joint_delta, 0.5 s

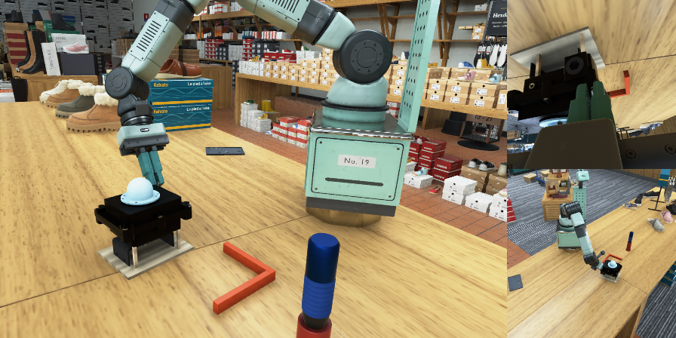R joints -8 58 14 91 23 54 42, 411 217 115, -43 38 -81, -66 -75 0, 6. Camera 81 870 389, 17 -93 -32, -98 -19 4

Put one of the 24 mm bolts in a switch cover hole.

R500500500500500500500505
